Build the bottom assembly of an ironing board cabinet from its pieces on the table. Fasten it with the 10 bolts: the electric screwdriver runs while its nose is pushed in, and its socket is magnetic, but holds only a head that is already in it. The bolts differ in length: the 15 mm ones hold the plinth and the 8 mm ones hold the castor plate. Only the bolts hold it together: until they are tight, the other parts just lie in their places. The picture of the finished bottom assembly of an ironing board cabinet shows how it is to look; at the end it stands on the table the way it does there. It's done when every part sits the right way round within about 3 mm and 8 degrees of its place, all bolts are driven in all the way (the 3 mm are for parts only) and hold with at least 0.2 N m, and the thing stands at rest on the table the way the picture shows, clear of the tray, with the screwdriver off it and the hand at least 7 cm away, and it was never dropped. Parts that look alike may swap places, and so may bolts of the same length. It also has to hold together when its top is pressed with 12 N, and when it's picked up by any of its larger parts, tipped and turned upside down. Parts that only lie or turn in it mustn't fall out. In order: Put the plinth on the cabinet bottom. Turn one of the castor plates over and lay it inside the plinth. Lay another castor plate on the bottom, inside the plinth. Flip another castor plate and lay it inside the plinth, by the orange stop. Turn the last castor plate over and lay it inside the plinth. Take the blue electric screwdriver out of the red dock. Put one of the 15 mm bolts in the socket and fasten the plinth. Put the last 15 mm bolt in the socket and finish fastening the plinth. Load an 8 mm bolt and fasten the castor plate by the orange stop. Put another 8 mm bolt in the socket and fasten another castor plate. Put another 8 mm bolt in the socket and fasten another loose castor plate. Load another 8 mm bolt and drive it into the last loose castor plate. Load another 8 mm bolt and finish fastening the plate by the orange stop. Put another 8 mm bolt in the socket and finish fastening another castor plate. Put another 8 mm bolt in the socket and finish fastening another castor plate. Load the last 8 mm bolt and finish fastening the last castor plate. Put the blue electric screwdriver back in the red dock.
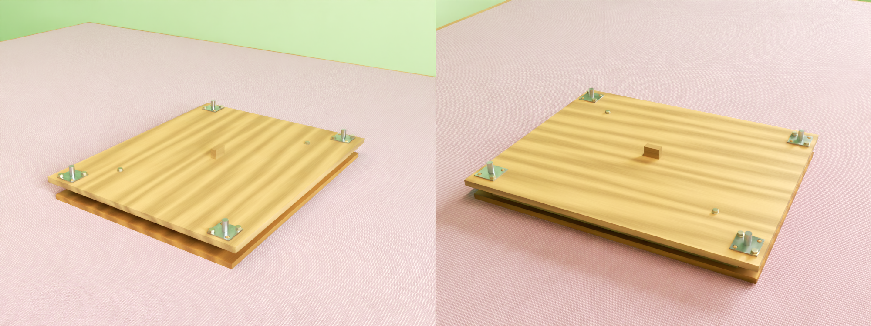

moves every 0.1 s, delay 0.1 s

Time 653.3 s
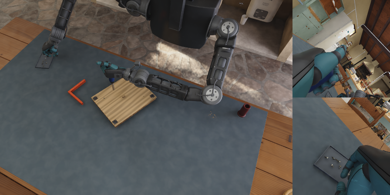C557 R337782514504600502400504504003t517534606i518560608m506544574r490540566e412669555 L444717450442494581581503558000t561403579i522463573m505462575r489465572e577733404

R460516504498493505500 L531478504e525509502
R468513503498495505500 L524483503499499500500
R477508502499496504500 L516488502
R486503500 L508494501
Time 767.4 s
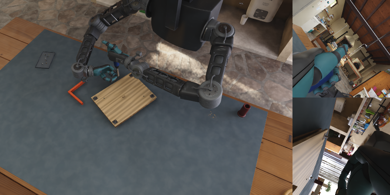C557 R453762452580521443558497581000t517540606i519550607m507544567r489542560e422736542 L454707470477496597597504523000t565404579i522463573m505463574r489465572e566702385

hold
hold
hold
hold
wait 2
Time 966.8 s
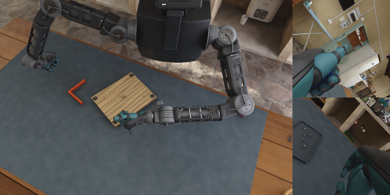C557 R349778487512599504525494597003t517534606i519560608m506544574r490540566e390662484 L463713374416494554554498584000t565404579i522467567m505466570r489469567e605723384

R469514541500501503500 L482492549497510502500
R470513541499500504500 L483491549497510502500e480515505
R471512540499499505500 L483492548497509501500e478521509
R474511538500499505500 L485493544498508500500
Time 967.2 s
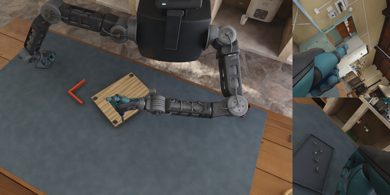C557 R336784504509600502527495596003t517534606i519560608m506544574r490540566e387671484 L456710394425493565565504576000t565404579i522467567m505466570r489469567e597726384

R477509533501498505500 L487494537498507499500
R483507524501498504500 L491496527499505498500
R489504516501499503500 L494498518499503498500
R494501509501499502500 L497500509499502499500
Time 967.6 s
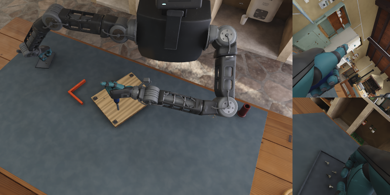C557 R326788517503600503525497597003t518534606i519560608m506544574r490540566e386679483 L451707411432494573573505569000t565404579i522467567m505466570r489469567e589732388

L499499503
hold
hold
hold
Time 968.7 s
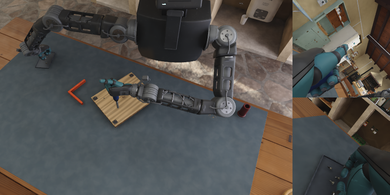C557 R325788520501600504524496597003t518534606i519560608m506544574r490540566e386680483 L450707413433495574574505567000t565404579i522467567m505466570r489469567e588733388

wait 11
R498502501
R494505502499499500500
R491508502499498500500
R492508502
R495508501500499500500
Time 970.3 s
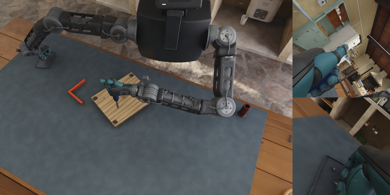C557 R323790520501600503523497597003t518534606i519560608m506544574r490540566e386684482 L450707413433495574574505567000t565404579i522467567m505466570r489469567e588733388

R498506501
R499505500
hold
hold
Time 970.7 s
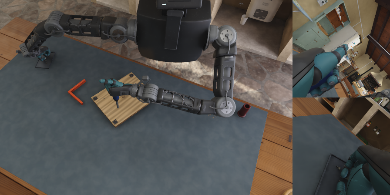C557 R321793521501600503522497598003t518534606i519560608m506544574r490540566e385688481 L450707413433495574574505567000t565404579i522467567m505466570r489469567e588733388

hold
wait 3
R500501500
hold
R500501500
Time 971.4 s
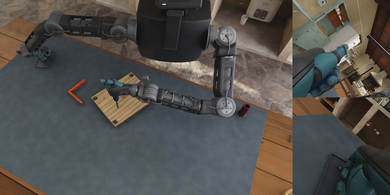C557 R321794521501600503522497598003t518534606i519560608m506544574r490540566e385688481 L450707413433495574574505567000t565404579i522467567m505466570r489469567e588733388

R499501500
hold
R500501500
Ri499500500
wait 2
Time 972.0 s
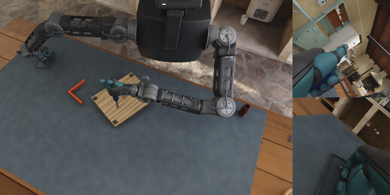C557 R321794521501600503522497598003t517534606i518560608m506544574r490540566e385689481 L450707413433495574574505567000t565404579i522467567m505466570r489469567e588733388

hold
hold
hold
L500500500
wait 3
R501501499
hold
hold
Rt500500501
hold
Rt500504500i501495500
hold
Ri501495500
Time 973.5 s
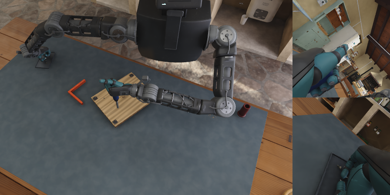C557 R321794520501600503522497598000t518536606i519558608m506544574r490540566e385688481 L450707413433495574574505567000t565404579i522467567m505466570r489469567e588733388

Rt500502500i500496500
Ri500496500
Rt500497500i500499500
Rt500500499i500498499m500500499r500500499
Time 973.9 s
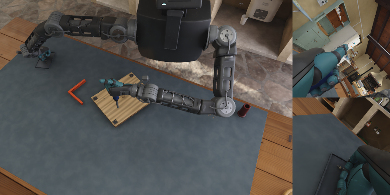C557 R321794521501600503522497598000t518539606i519553607m506544574r490540566e385688481 L450707413433495574574505567000t565404579i522467567m505466570r489469567e588733388

Rt500502499i500497499m500500497r500500497
hold
Rm500500497r500500497
Rm500500497r500500497
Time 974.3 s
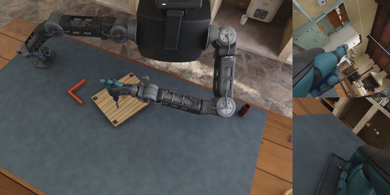C557 R321794521501600503522497598000t518538606i519552607m507544571r490540563e385688481 L450707413433495574574505567000t565404579i522467567m505466570r489469567e588733388

Rm500500497
Rm500500497r500501498
hold
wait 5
R500500500
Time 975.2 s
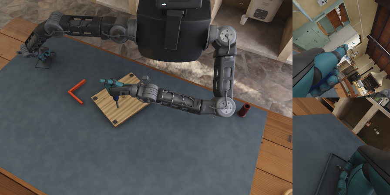C557 R321794521501600503522497598000t518538606i519552607m507544567r490541560e385688481 L450707413433495574574505567000t565404579i522467567m505466570r489469567e588733388

R500498500
R500495500
R500491500t500502499
R500489500
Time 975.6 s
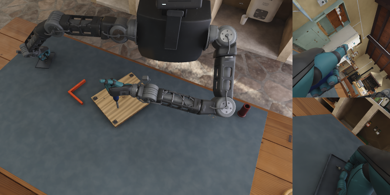C557 R321792521501600503522497598000t518538606i519552607m507544567r490541560e385687481 L450707413433495574574505567000t565404579i522467567m505466570r489469567e588733388

R500488499
R501488499
hold
R500497500
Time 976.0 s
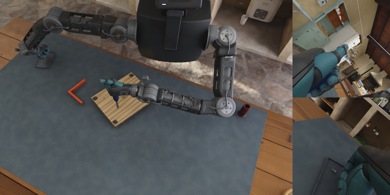C557 R322788520501600503522497598000t518538606i519552607m507544567r490541560e386683482 L450707413433495574574505567000t565404579i522467567m505466570r489469567e588733388

hold
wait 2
Ri500497498
hold
hold
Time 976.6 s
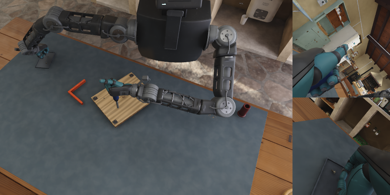C557 R322787520501600503522497598000t518538606i519551607m507544567r490541560e386682482 L450707413433495574574505567000t565404579i522467567m505466570r489469567e588733388

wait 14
R504500495499501498500
R511500488498502495500
R520499479497504492500
R527498472495505489500
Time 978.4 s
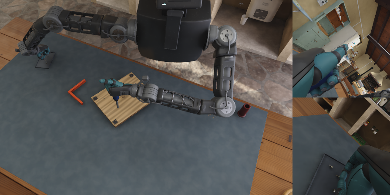C557 R325787517506600501524498597000t518538606i519551607m507544567r490541560e386681482 L450707413433495574574505567000t565404579i522467567m505466570r489469567e588733388

R532498467494506487500
R535498464494506486500
R537499463494505485500
R537498463494505485500
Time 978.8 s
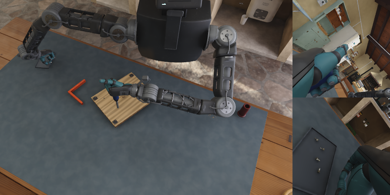C557 R339786503523597492531501595000t518538606i519551607m507544567r490541560e386677483 L450707413433495574574505567000t565404579i522467567m505466570r489469567e588733388

R536497463494505485500t500502500
R536498464494504486500
R537499464494503486500
R538499463495503486500t500502499
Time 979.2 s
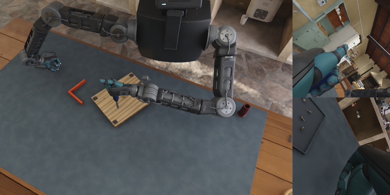C557 R355785487541589482537502593000t518538606i519551607m507544567r490541560e387674483 L450707413433495574574505567000t565404579i522467567m505466570r489469567e588733388

R537498462496503487500
R537497463496502487500
R537496463495501487500
R537496464496501487500
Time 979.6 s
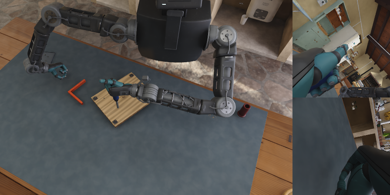C557 R371784472556579476540500592000t518538607i519551607m507544567r490541560e387674483 L450707413433495574574505567000t565404579i522467567m505466570r489469567e588733388

R537496463496501488500
R537497463496501488500
R536496464496500489500
R537495464496500489500
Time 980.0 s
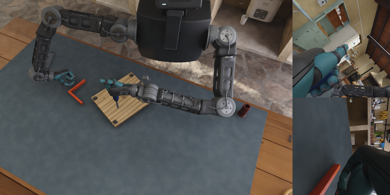C557 R387782456568567471541498591000t518538607i519551607m507544567r490541560e386677482 L450707413433495574574505567000t565404579i522467567m505466570r489469567e588733388

R538494463496500489500
R540494463497499489500
R541493463497499490500
R540493464497499490500
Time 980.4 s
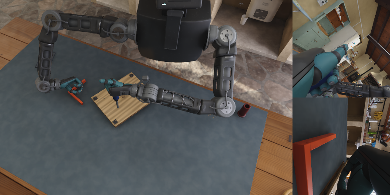C557 R403779441578554469539497592000t518538607i519551607m507544567r490541560e385681480 L450707413433495574574505567000t565404579i522467567m505466570r489469567e588733388

R539492465496499490500
R538491467496499491500i500498499
R538490467497499491500
R538490467497499492500
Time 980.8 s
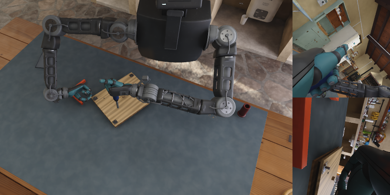C557 R420775426585542468537496593000t518538606i519551607m507544567r490541560e385687477 L450707413433495574574505567000t565404579i522467567m505466570r489469567e588733388

R539490466497500492500
R539490465497500492500
R539490465497500493500
R540489466497500493500
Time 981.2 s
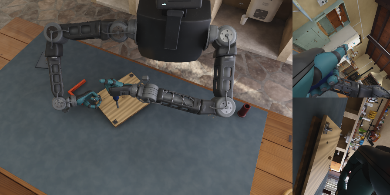C557 R436770412589531467535496593000t518538606i519551607m507544567r490541560e385695472 L450707413433495574574505567000t565404579i522467567m505466570r489469567e588733388

R539488468496500494500e503517481
R537490471497500495500
R530490478498500496500
R523491489
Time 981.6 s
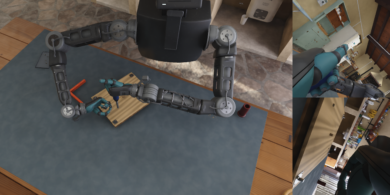C557 R452765399592522467535497594000t518538606i519551607m507544567r490541560e386702464 L450707413433495574574505567000t565404579i522467567m505466570r489469567e588733388

R515491498499500499500
R511492502
R507495503
hold
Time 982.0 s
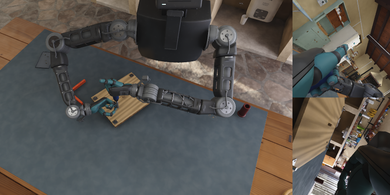C557 R459761398592521467535497594000t518538606i519551607m507544567r490541560e386703463 L450707413433495574574505567000t565404579i522467567m505466570r489469567e588733388

hold
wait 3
R500499500
hold
hold
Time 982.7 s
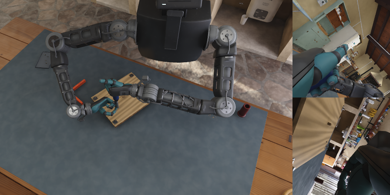C557 R459761398592521467535497594000t518538606i519551607m507544567r490541560e386703463 L450707413433495574574505567000t565404579i522467567m505466570r489469567e588733388

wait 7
Rt500503498
hold
hold
hold
hold
hold
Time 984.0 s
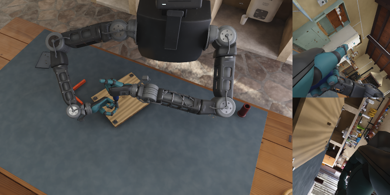C557 R459761398592521467535497594000t518538606i519551607m507544567r490541560e386703463 L450707413433495574574505567000t565404579i522467567m505466570r489469567e588733388

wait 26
R499500500
R493502505499499503500
R484504511497497506500
R472507519495494511500
R463509523493492514500
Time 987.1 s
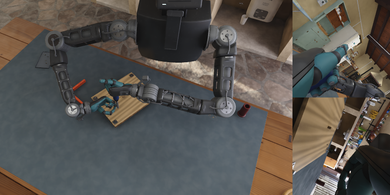C557 R456762400592524468533500594000t518538606i519551607m507544567r490541560e386701465 L450707413433495574574505567000t565404579i522467567m505466570r489469567e588733388

R459510527492491516500
R458510528493490516500
R458510529493490516500
R457511528493490516500
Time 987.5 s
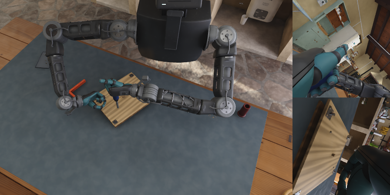C557 R440767411588540475520516597000t518539606i519551607m507544567r490541560e385692472 L450707413433495574574505567000t565404579i522467567m505466570r489469567e588733388

R457511529493489515500
R457511530493489514500
R457511529493489514500
R457511528493488514500
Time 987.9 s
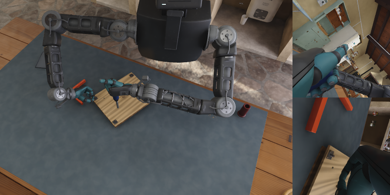C557 R422772424581556483501529596000t518539606i519551607m507544567r490541560e385682479 L450707413433495574574505567000t565404579i522467567m505466570r489469567e588733388

R458510529493488514500t501502499
R459508532494488514500
R460508533494488514500e507479517
R460508532494488514500t500502499
